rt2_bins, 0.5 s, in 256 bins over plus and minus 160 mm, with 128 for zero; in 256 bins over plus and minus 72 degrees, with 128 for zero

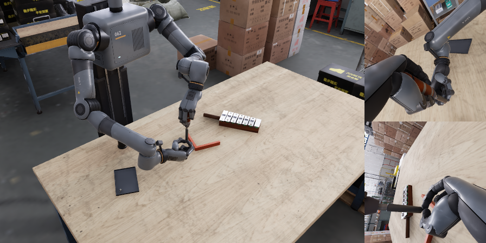R 549 -75 93, -32 94 8, 82 32 -47, 0, tips 17 40 107, 24 53 109, 6 44 66, -13 42 59. L 551 -79 216, -1 3 -100, -29 96 3, 21, tips 16 -26 123, 25 -63 125, 6 -64 125, -14 -43 56. Base. Camera 1246 -891 991, -53 60 -59, 75 66 -1

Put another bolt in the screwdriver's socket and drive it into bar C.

0 128 128 128 128 128 128 255 128 128 128 128 128 128 128 128 128 128 128 128 129 128 127 128 128 194 237 128 128 128 128 128 128 128 128 128 128 128 128 128 128 128
